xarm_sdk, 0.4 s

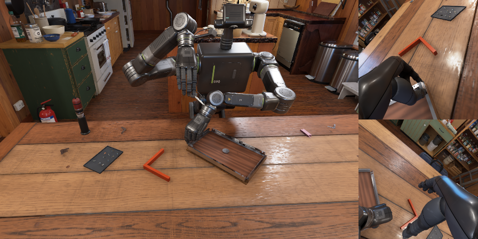R 462 -231 337, 0 0 -100, 100 0 0, 96, tips 15 -12 123, 21 106 124, 4 106 125, -13 107 122, -28 104 102. L 431 -220 54, -7 -13 -99, -71 70 -5, 5, tips 15 -32 124, 15 -60 126, 7 -44 64, -10 -42 57, -21 -41 52. Base. Camera 1191 -312 658, -84 5 -54, 5 100 0
right.set_servo_cartesian([461.9, -230.7, 337.4, 180.0, -0.1, 89.8])
right.set_gripper_position(850)
right.move_thumb(14.9, -11.9, 123.1)
right.move_index(21.1, 105.6, 124.2)
right.move_middle(3.9, 106.2, 125.3)
right.move_ring(-12.6, 106.7, 121.6)
right.move_little(-28.2, 104.3, 102.2)
left.set_servo_cartesian([431.1, -220.1, 53.6, -177.3, -8.1, -134.9])
left.set_gripper_position(46)
left.move_thumb(14.9, -32.1, 124.4)
left.move_index(15.4, -60.4, 125.9)
left.move_middle(6.6, -44.1, 64.4)
left.move_ring(-9.9, -42.2, 57.2)
left.move_little(-21.4, -40.9, 52.4)
base.move(0.0, 0.0, 0.0)

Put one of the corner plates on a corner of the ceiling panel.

right.set_servo_cartesian([462.1, -230.5, 337.4, 180.0, 0.0, 89.9])
left.set_servo_cartesian([431.9, -219.5, 46.5, -177.3, -8.1, -134.9])
left.set_gripper_position(0)
left.move_thumb(15.1, -40.5, 122.5)
left.move_index(16.4, -51.7, 122.8)
left.move_middle(6.5, -44.1, 64.4)
left.move_ring(-9.9, -42.4, 56.9)
left.move_little(-21.1, -40.9, 52.5)
